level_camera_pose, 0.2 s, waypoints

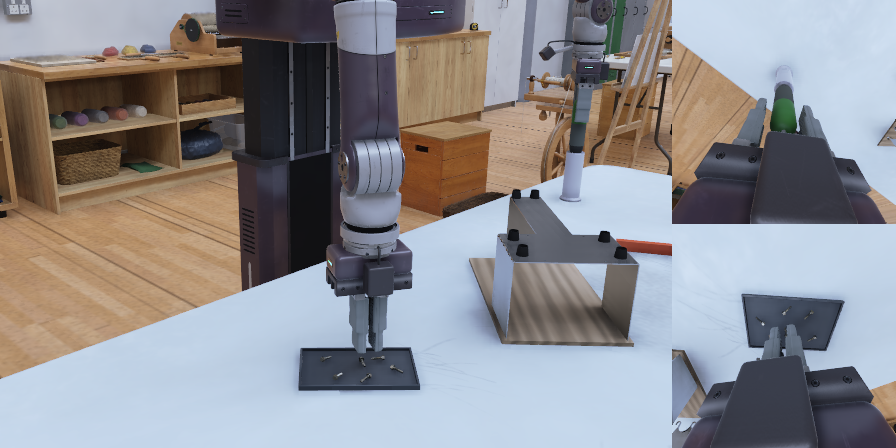R 42 423 803, 0 100 0, -96 0 -27, 10. L 542 275 1577, 0 100 0, -20 0 -98, 48. Base. Camera 1231, 0 32 95, 100 -1 0
R510606451500600500404500473010 L635569644500600500480500402048 B500500500

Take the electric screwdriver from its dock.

R510608451500600499403500474010 L635575644501600500480500402048
